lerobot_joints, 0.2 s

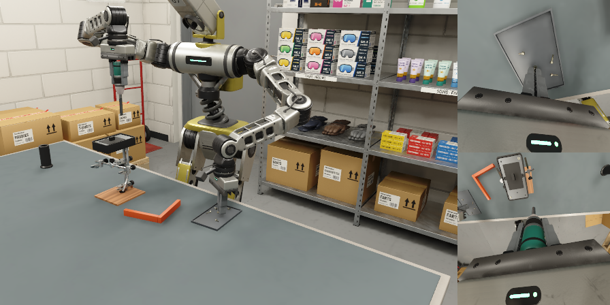R joints 110 34 -86 99 -71 102 -112, 417 -122 380, 1 -1 -100, 0 -100 1, 34. L joints 52 52 -73 85 -110 74 -3, 455 303 24, 1 -3 -100, -58 -81 2, 2. Torso joints 438. Base. Camera 1419 835 595, -83 -44 -33, -48 88 2
{"right_j1.pos": 110.4, "right_j2.pos": 34.1, "right_j3.pos": -86.2, "right_j4.pos": 99.1, "right_j5.pos": -71.2, "right_j6.pos": 102.1, "right_j7.pos": -112.3, "right_grip.pos": 31, "left_j1.pos": 52.2, "left_j2.pos": 51.7, "left_j3.pos": -72.7, "left_j4.pos": 85.0, "left_j5.pos": -110.3, "left_j6.pos": 73.7, "left_j7.pos": -3.4, "left_grip.pos": 2, "t1.pos": 437.9, "forward.pos": 0.0, "left.pos": 0.0, "turn_left.pos": 0.0}

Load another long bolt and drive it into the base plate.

{"right_j1.pos": 109.2, "right_j2.pos": 28.3, "right_j3.pos": -86.3, "right_j4.pos": 98.7, "right_j5.pos": -71.7, "right_j6.pos": 100.0, "right_j7.pos": -107.4, "right_grip.pos": 0, "left_j1.pos": 50.3, "left_j2.pos": 54.9, "left_j3.pos": -69.7, "left_j4.pos": 89.0, "left_j5.pos": -102.8, "left_j6.pos": 70.1, "left_j7.pos": -11.1, "left_grip.pos": 0, "t1.pos": 438.0, "forward.pos": 0.0, "left.pos": 0.0, "turn_left.pos": 0.0}
